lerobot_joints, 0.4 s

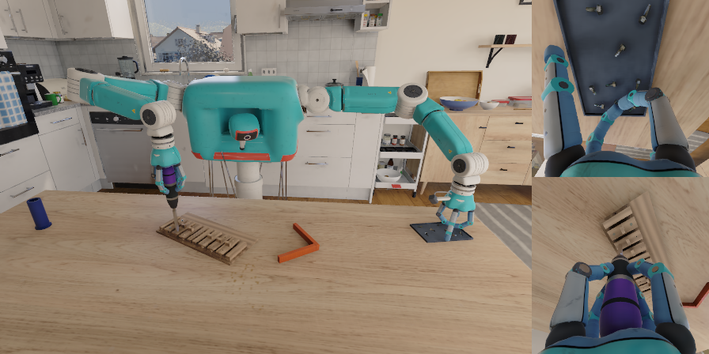R joints 96 52 -88 110 99 -77 -6, 418 -149 175, 0 0 -100, 15 99 0, 29, tips 0 -21 122, 21 0 122, 0 21 122, -21 0 122. L joints 14 94 -48 71 -72 57 -145, 294 716 11, 1 0 -100, -53 -85 -1, 0, tips 0 6 110, 88 0 115, 0 -5 110, -86 0 116. Torso joints 409. Base. Camera 1140 234 535, -91 -12 -40, -13 99 -2
{"right_j1.pos": 96.2, "right_j2.pos": 52.1, "right_j3.pos": -87.7, "right_j4.pos": 110.4, "right_j5.pos": 99.1, "right_j6.pos": -76.6, "right_j7.pos": -5.7, "right_grip.pos": 23, "right_thumb_x.pos": 0.0, "right_thumb_y.pos": -20.9, "right_thumb_z.pos": 122.4, "right_index_x.pos": 20.9, "right_index_y.pos": 0.0, "right_index_z.pos": 121.6, "right_middle_x.pos": 0.0, "right_middle_y.pos": 21.2, "right_middle_z.pos": 122.1, "right_ring_x.pos": -20.9, "right_ring_y.pos": 0.0, "right_ring_z.pos": 122.2, "left_j1.pos": 14.0, "left_j2.pos": 94.1, "left_j3.pos": -48.0, "left_j4.pos": 71.0, "left_j5.pos": -71.7, "left_j6.pos": 57.1, "left_j7.pos": -144.7, "left_grip.pos": 0, "left_thumb_x.pos": 0.0, "left_thumb_y.pos": 6.2, "left_thumb_z.pos": 110.3, "left_index_x.pos": 87.9, "left_index_y.pos": 0.0, "left_index_z.pos": 115.5, "left_middle_x.pos": 0.0, "left_middle_y.pos": -4.9, "left_middle_z.pos": 109.8, "left_ring_x.pos": -86.2, "left_ring_y.pos": 0.0, "left_ring_z.pos": 115.8, "t1.pos": 409.1, "forward.pos": 0.0, "left.pos": 0.0, "turn_left.pos": 0.0}

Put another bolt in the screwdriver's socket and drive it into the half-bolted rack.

{"right_j1.pos": 90.7, "right_j2.pos": 62.9, "right_j3.pos": -84.7, "right_j4.pos": 117.0, "right_j5.pos": 98.1, "right_j6.pos": -68.5, "right_j7.pos": -12.3, "right_grip.pos": 11, "right_thumb_x.pos": -1.0, "right_thumb_y.pos": -0.1, "right_thumb_z.pos": 110.7, "right_index_x.pos": -5.0, "right_index_y.pos": 4.0, "right_index_z.pos": 105.8, "right_middle_x.pos": -7.0, "right_middle_y.pos": -10.8, "right_middle_z.pos": 102.1, "right_ring_x.pos": 11.1, "right_ring_y.pos": 4.0, "right_ring_z.pos": 102.2, "left_j1.pos": 14.3, "left_j2.pos": 95.2, "left_j3.pos": -48.0, "left_j4.pos": 71.6, "left_j5.pos": -71.1, "left_j6.pos": 57.8, "left_j7.pos": -140.4, "left_grip.pos": 10, "left_thumb_x.pos": 0.0, "left_thumb_y.pos": 12.6, "left_thumb_z.pos": 111.4, "left_index_x.pos": 96.1, "left_index_y.pos": 0.0, "left_index_z.pos": 109.3, "left_middle_x.pos": 0.0, "left_middle_y.pos": -13.2, "left_middle_z.pos": 111.5, "left_ring_x.pos": -95.7, "left_ring_y.pos": 0.0, "left_ring_z.pos": 109.5, "t1.pos": 409.1, "forward.pos": 0.1, "left.pos": 0.0, "turn_left.pos": 0.0}
